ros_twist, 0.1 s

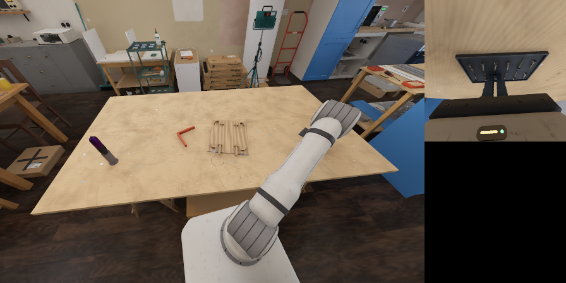R 457 -689 19, 29 -47 -83, 86 51 0, 6. Base. Head -14 48. Camera 0 131 675, 65 -17 -74, -25 -97 0

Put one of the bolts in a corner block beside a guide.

twist: {linear: {x: 0.009, y: 0.007, z: 0.069}, angular: {x: 0.00, y: 0.00, z: 0.00}}
gripper: {position: 0.000}
cmd_vel: {linear: {x: 0.000, y: 0.000}, angular: {z: 0.00}}
head: {pan: 0.00, tilt: 0.00}
